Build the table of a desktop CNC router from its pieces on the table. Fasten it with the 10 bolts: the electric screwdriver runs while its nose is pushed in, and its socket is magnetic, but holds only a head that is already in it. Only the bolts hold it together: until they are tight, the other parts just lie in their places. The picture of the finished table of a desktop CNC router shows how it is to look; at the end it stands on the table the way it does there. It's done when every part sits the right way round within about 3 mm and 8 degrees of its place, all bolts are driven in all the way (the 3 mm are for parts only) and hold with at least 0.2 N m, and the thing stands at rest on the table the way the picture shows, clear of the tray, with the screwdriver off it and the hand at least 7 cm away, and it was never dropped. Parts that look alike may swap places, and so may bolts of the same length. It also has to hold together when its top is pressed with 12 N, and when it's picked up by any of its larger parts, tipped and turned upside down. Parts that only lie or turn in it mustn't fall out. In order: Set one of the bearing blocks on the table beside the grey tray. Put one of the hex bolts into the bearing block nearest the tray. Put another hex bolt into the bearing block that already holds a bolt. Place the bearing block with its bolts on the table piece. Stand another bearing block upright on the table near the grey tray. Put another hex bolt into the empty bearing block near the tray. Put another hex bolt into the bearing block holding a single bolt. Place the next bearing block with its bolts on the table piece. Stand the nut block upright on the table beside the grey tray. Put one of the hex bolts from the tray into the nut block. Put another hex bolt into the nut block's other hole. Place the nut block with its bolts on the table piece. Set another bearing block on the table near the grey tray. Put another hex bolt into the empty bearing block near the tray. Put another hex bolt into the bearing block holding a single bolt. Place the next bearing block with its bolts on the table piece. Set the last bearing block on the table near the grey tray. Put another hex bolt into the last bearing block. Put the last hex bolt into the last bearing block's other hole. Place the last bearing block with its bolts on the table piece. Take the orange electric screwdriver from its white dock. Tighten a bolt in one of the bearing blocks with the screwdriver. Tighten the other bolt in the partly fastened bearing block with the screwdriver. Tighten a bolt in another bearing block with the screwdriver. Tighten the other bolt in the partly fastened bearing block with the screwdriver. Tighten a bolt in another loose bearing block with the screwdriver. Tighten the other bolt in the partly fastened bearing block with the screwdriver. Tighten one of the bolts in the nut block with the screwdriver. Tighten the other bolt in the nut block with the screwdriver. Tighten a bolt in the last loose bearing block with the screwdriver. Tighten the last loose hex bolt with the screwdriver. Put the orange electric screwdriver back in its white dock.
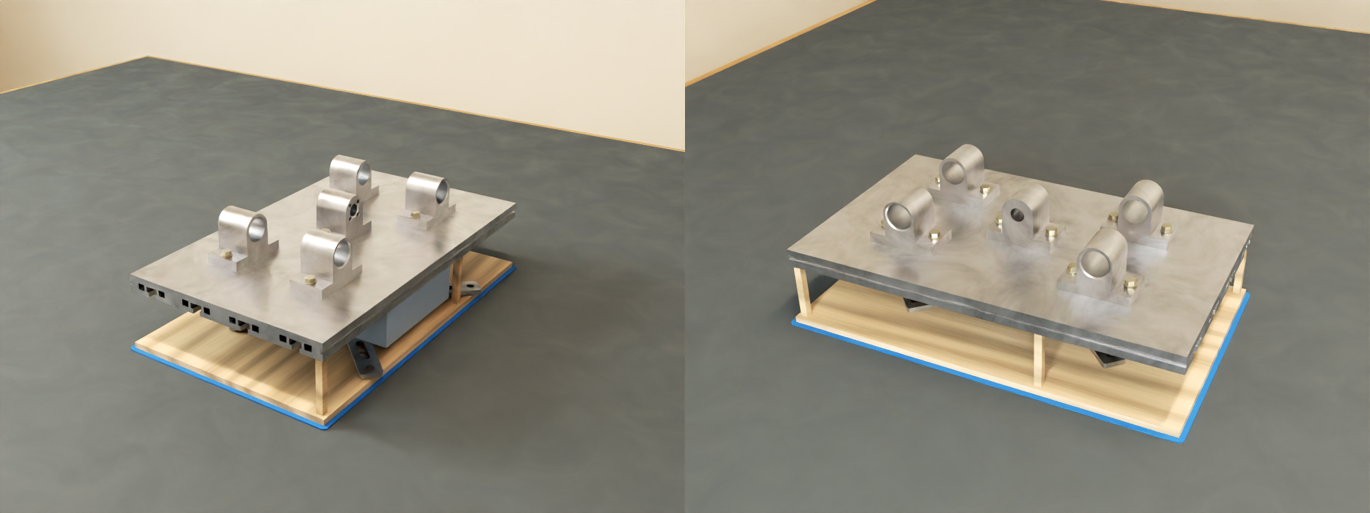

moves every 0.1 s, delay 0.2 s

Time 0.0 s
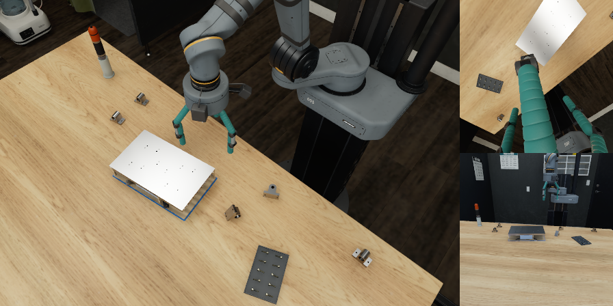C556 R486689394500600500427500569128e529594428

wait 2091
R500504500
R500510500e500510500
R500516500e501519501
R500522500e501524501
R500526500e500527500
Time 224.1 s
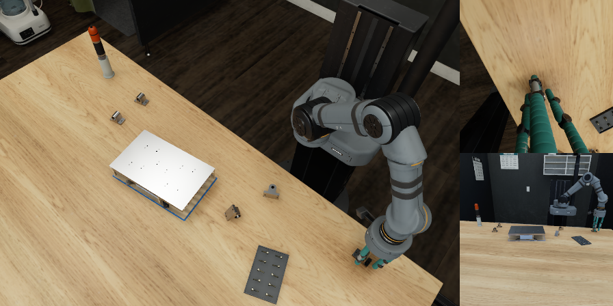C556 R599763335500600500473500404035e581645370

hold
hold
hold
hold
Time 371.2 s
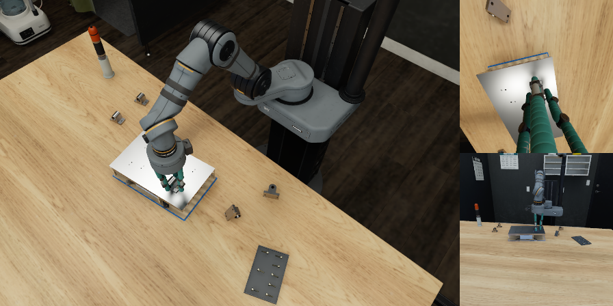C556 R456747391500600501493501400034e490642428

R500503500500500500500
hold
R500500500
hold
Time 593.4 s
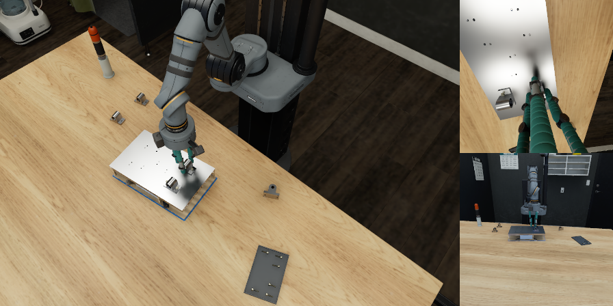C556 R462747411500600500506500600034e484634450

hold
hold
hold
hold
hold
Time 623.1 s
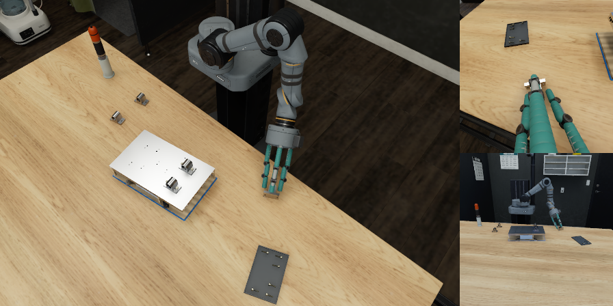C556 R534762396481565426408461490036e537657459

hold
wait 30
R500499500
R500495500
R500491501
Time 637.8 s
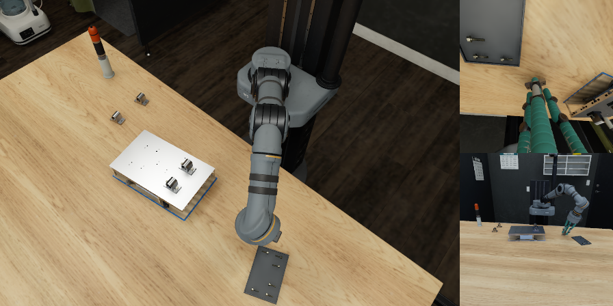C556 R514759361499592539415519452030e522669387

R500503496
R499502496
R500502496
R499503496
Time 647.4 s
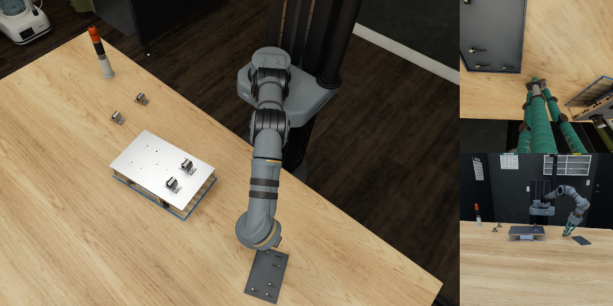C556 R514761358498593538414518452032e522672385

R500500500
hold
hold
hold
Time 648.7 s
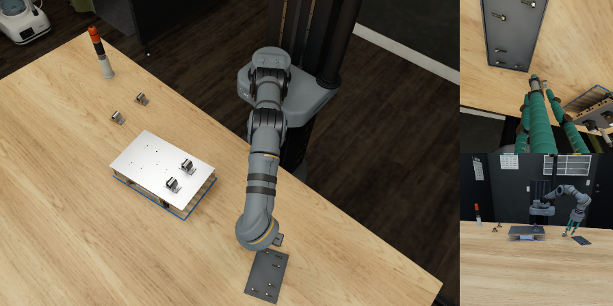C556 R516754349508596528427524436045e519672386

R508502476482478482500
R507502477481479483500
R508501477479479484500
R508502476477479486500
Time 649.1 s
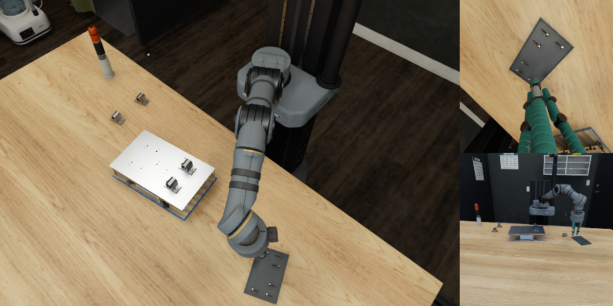C556 R520755339527596509459520411016e512670388

R508502475476479487500
R509503472476480488500
R509504469475481490500
R508506473479486492500
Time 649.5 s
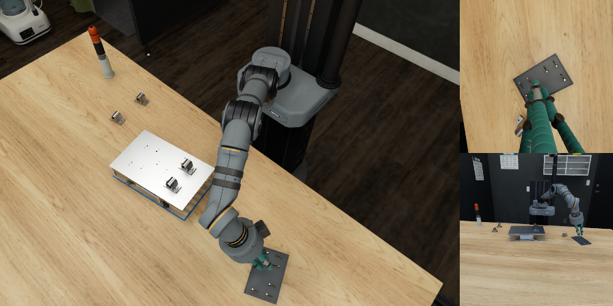C556 R523756328546588488491492401017e505671390

R506511483487493495500
R503511492494497498500
R502508497
R501504500
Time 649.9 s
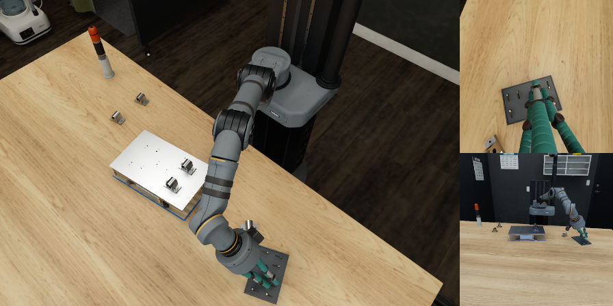C556 R526759320554581478504472404017e501676388

hold
hold
hold
hold
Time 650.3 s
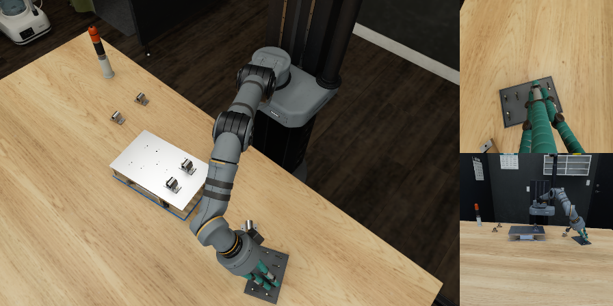C556 R526761320554581478504471404017e501677388

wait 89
R500502499500499500500
R500504499500498500500
R500505499500498500500
R500504498500497500500
R500505499
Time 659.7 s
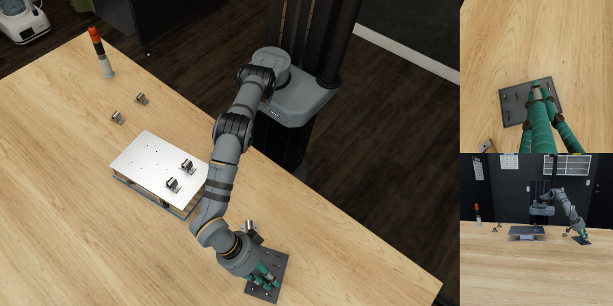C556 R526762319555581479506471405017e501680387

R500504499500499500497
R500503500
R500502500
R500502500
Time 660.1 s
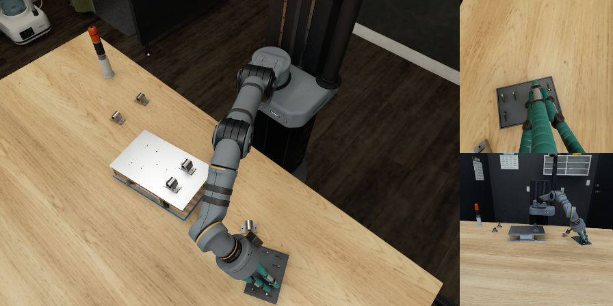C556 R526764319555581480509471405013e501683386

R499501500500501500496
hold
R500501500500500500500
hold
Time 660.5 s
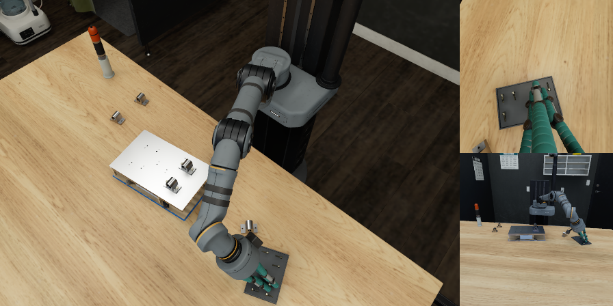C556 R526764319555581480508471405012e501682386

hold
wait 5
Re496502502
hold
hold
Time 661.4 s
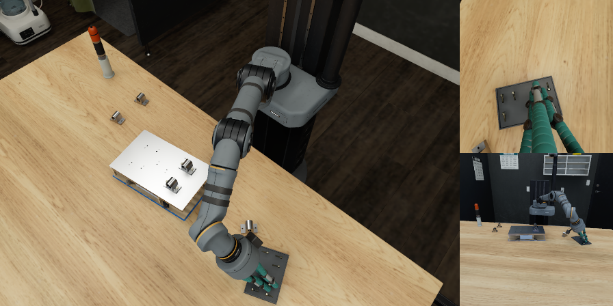C556 R526764319555581480508471405012e500683387

R500501500
hold
hold
hold
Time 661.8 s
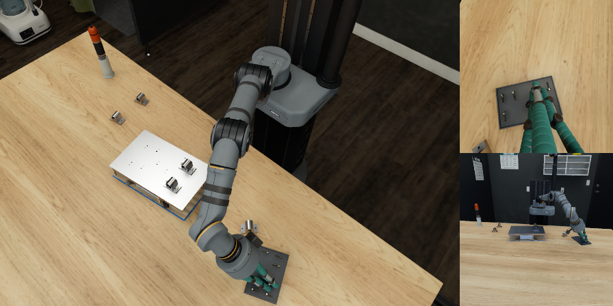C556 R526764319555581480508471405012e500683387

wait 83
R500500500
R500498500
R500493501500499501500
R500487504501499503500
R499483515505497509500
R498483527510494517500
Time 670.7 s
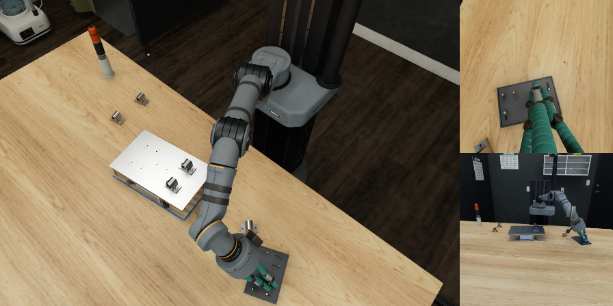C556 R526761320554582481509471405012e500680388

R498488532512492524500
R498494533512492528500
R498497532510492530500
R497499531508493531500
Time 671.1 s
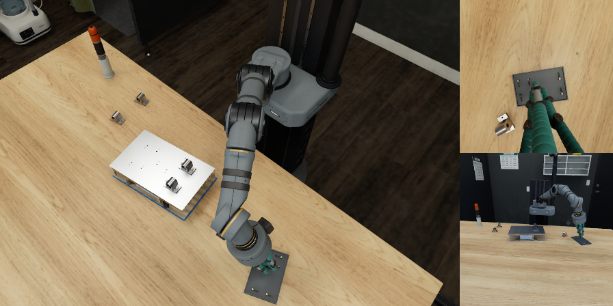C556 R525756333526597498525492403012e513667390

R497499531505493531500
R498499530504493532500
R498500530502492532500
R498502529500490532500
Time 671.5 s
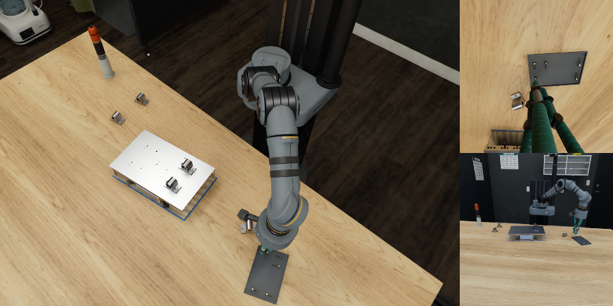C556 R524755346481598507533513407012e532658394

R497504530500489531500
R498506530500488529500
R497510522500490521500
R497512512501494511500
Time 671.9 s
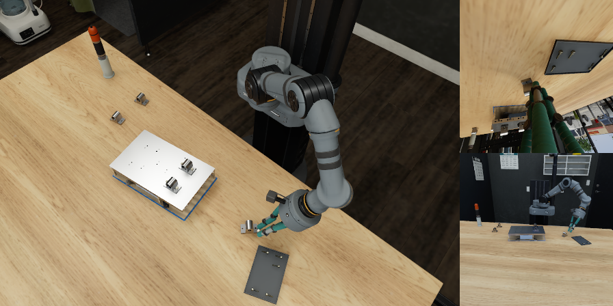C556 R523757359440580500538529412012e551657398

R496510506501498505500
R498506502
R500503501
R500501500
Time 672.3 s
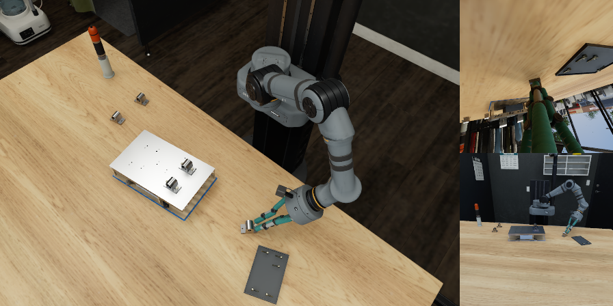C556 R522761362431573497539534415012e556661397

hold
hold
hold
hold
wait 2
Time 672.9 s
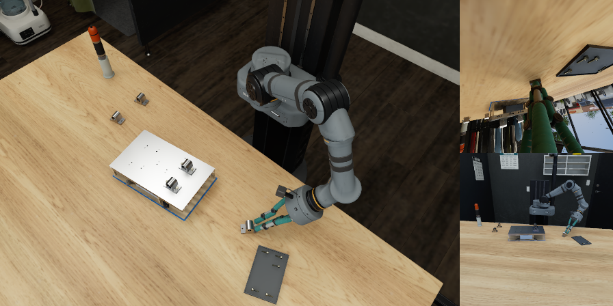C556 R522761362432573497539534415012e556661397

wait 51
R501500500501501501500
R501500500501502501500
hold
hold
hold
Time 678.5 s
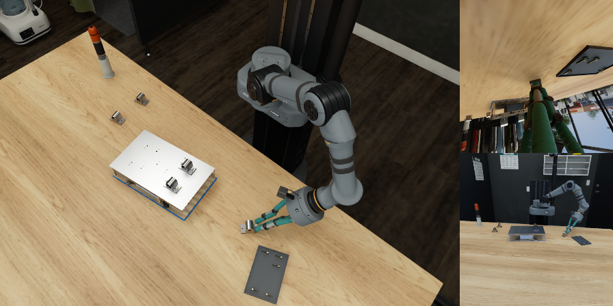C556 R522761362431572499538535414012e557662396

hold
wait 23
R500501500
R500503500
R500505500
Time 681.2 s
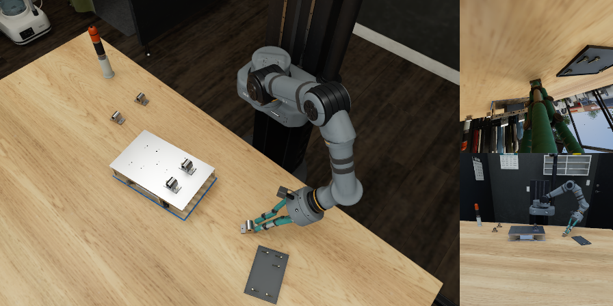C556 R522761362431572499538535414012e557662396

R500505500e500506501
R500503500
R500501500
hold
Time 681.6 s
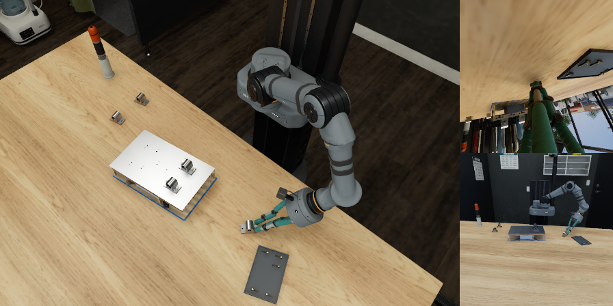C556 R522764362431572499538535414012e557664396

R500501500
hold
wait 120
R500500500500500500505
R500499500
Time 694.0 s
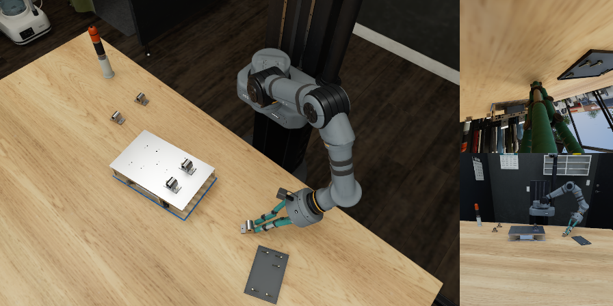C556 R522764362431572499538535414012e557664396

hold
R500499500
R500498500
R501497500
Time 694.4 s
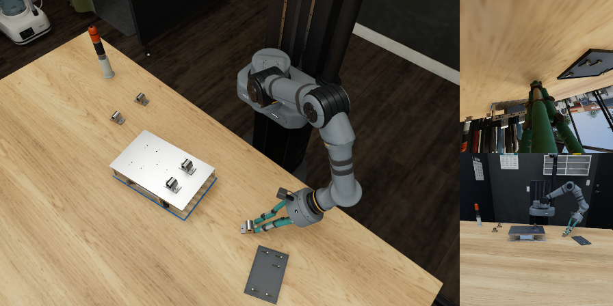C556 R522763362431572499538535414017e557664396

R503494500499501500500
R505488500497502500500
R504487500492508501500
R502489498484517502500
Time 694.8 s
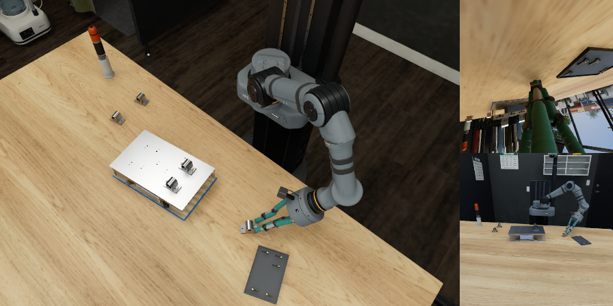C556 R523761362431572499537534413017e557662398

R500493495479523502500
R499495495477524502500
R498496496477524502500
R498497496478524502500
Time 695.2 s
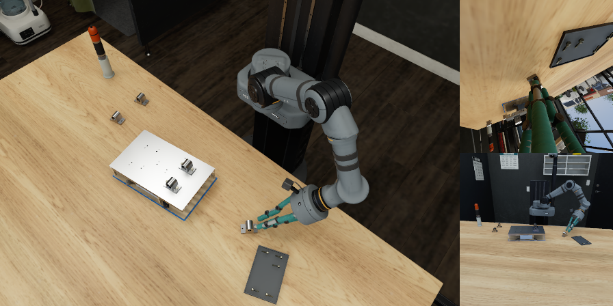C556 R524757361429570500511511401017e557663397

R498498495478525502500
R498498494477525502500
R498498494477524502500
R498499495477524502500
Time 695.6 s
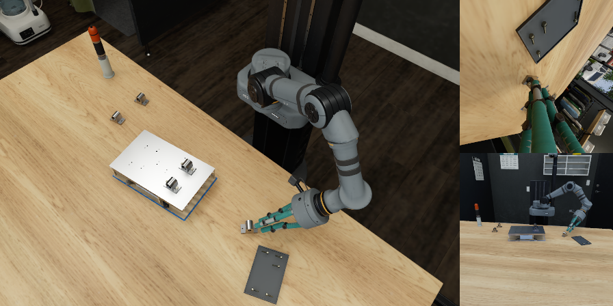C556 R523755359427568504474477406017e557666395

R498499495477524502500
R498500495477524501500
R498500495477524501500
R497500496478524501500
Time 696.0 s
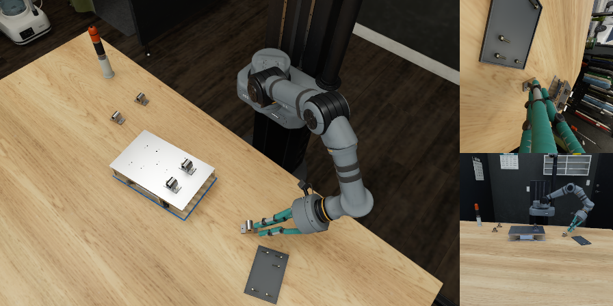C556 R522755357426567507445447435017e556669393

R497500495478524501500
R498500495478525501500
R498500495478525501500
R497500495478525501500
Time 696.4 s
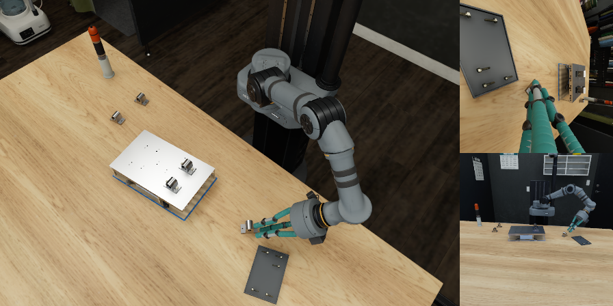C556 R521755355428569511431432475017e555670392

R497500496478525501500
R497501495479525501500
R498501495479525501500
R497501495479526501500
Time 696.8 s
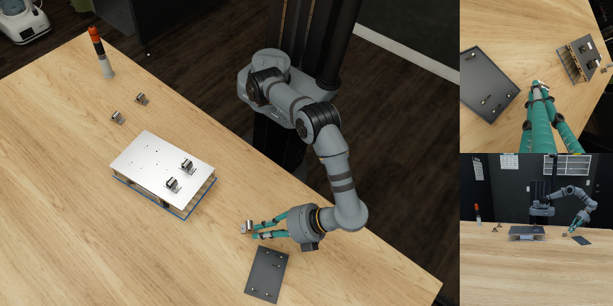C556 R520755353432572515434431531017e551673389

R497501495479526500500
R497502495479526500500
R498502495481525500500
R498503495483524500500
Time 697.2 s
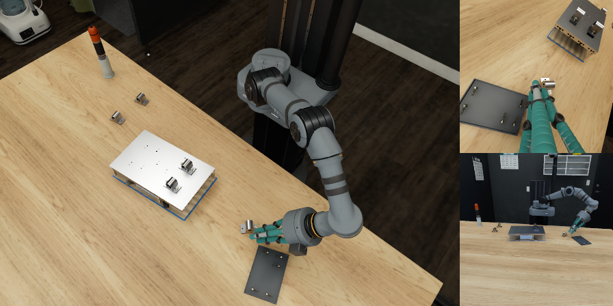C556 R518755351438576518457448573017e547674388

R498503496486519500500
R498503497490512500500
R499502499495506499500
R500501499498502500500
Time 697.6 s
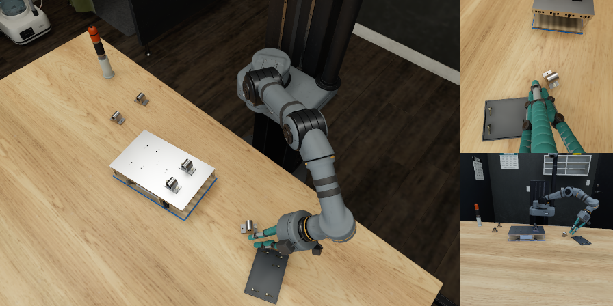C556 R517756349443580519485467593017e544675388

R500500499
R500500500500500500500
hold
hold
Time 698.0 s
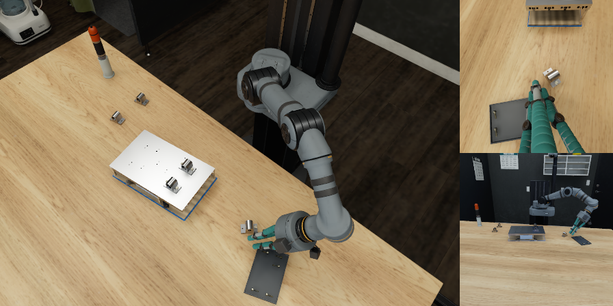C556 R517757348444581518488470595017e544675388

hold
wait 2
B500502500
B500512500
B500528500
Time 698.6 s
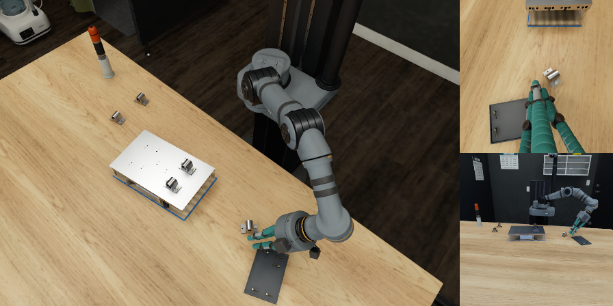C556 R517757348444581518488470595017e544675387

B500542500
R503501498 B500547500
B500543500
B500531500
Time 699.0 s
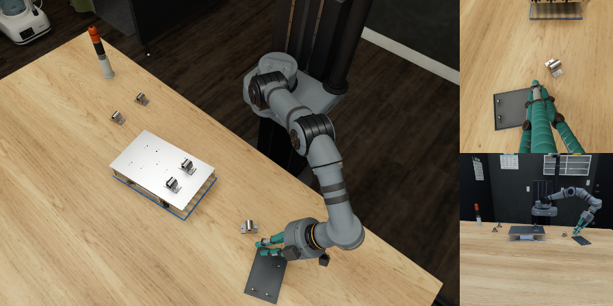C556 R527757339444581518488470595017e555675377

B500514500
hold
hold
hold
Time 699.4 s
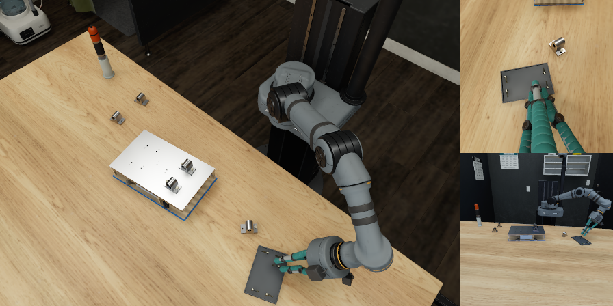C556 R536757331444581519488470595017e562675371

hold
hold
hold
hold
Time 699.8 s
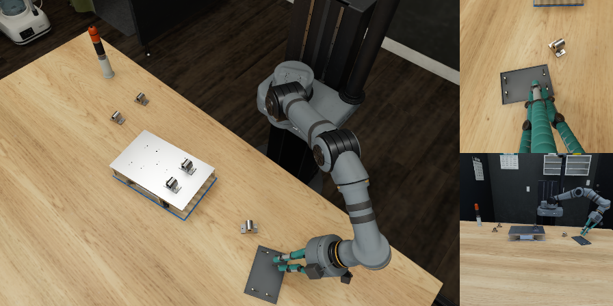C556 R535757332444581518488470595017e561675371

hold
hold
hold
hold
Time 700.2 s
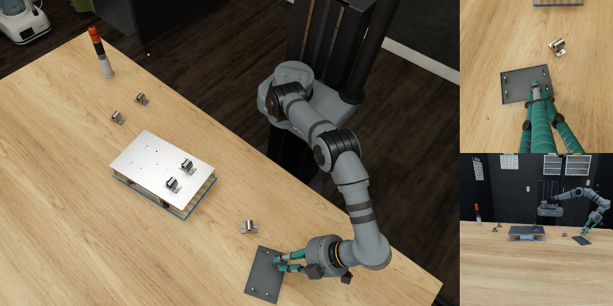C556 R535757332444581518488470595017e561675371

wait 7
R500501500
R500504500
R499508499
R498509500
R498508500
hold
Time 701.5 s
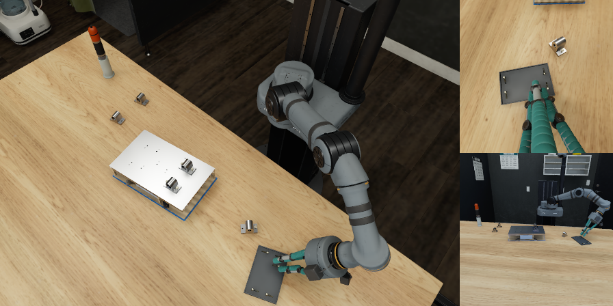C556 R535759332444581518488470595017e561676371

R500501500
hold
hold
hold
hold
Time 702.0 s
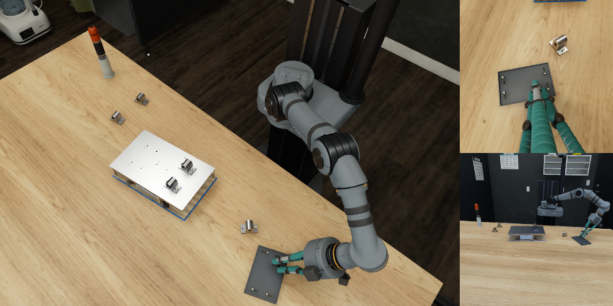C556 R534761332444581518488470595017e561677370

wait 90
R500501500
R499504500
R498506501
R497506501
R498505500500500499500
R500504500
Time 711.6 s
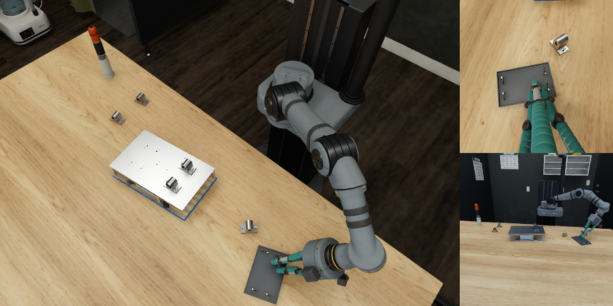C556 R533763332444581518488470595017e560678370

R500503500500500500497
R500502500
R500502500
R500502500500500500497
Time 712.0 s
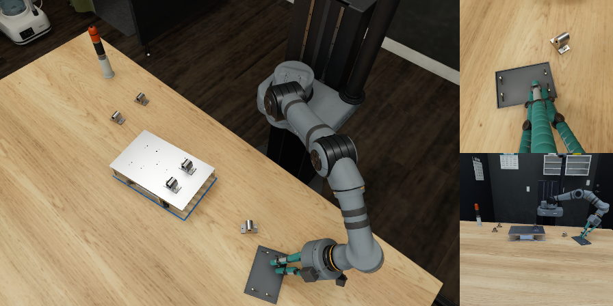C556 R533764332444581518488470595017e560679370

R500502500500500500493
hold
R500501500
hold
hold
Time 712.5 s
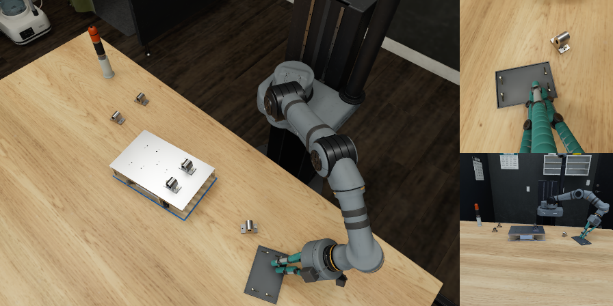C556 R534764332444581518488471595012e560679370

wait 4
Re503496499
hold
hold
hold
